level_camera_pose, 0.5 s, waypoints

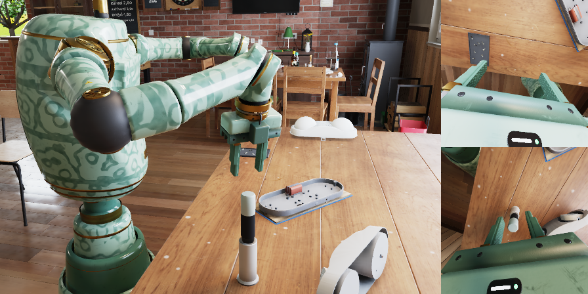R 49 292 727, -7 98 17, 93 -1 38, 45. L 88 295 1328, 15 99 1, -31 5 -95, 110. Base. Camera 542, -1 32 95, 100 2 0
R512573432493598517593499538045 L522574582515599501469505405110 B500500500

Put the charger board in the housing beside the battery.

R512573432493598517593500538045 B475455467
